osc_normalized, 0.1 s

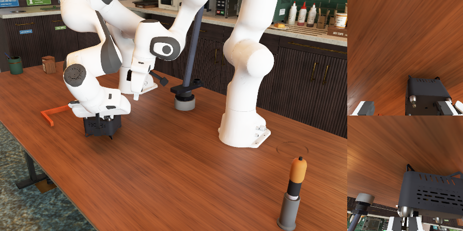R 448 46 866, -53 -35 -77, 67 -73 -13, 8. L 289 28 916, 12 -13 -98, 73 68 0, 80. Camera 975 980 1368, -61 -66 -43, -74 67 1

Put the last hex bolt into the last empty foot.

[-0.005, 0.001, 0.006, 0.000, 0.000, 0.000, 0.85, 0.000, 0.000, 0.000, 0.000, 0.000, 0.000, -0.99]
